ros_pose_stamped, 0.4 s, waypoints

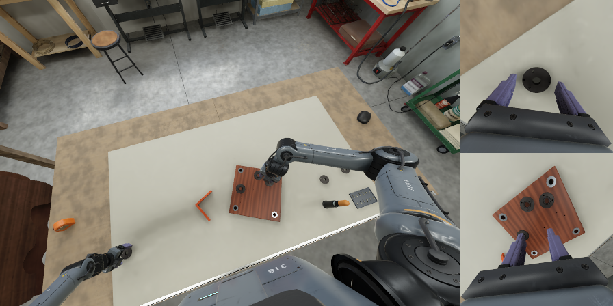R 320 -250 230, 0 0 -100, -77 -64 0, 44. L 186 605 32, 0 0 -100, 77 -64 0, 80. Base. Camera 213 -17 1023, 35 -11 -93, -30 -95 0
right_pose: {position: {x: 0.3204, y: -0.2502, z: 0.2301}, orientation: {x: -0.906, y: 0.424, z: -0.002, w: 0.002}}
right_gripper: {position: 0.0445}
left_pose: {position: {x: 0.1858, y: 0.6047, z: 0.0320}, orientation: {x: -0.906, y: -0.423, z: -0.001, w: 0.001}}
left_gripper: {position: 0.0796}
base: {forward: 0.0000, left: 0.0000, turn_left: 0.000}

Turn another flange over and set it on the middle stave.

right_pose: {position: {x: 0.3205, y: -0.2501, z: 0.2301}, orientation: {x: -0.906, y: 0.424, z: -0.002, w: 0.002}}
left_pose: {position: {x: 0.1856, y: 0.6051, z: 0.0179}, orientation: {x: -0.906, y: -0.423, z: -0.002, w: 0.002}}
base: {forward: 0.0000, left: -0.0003, turn_left: 0.000}
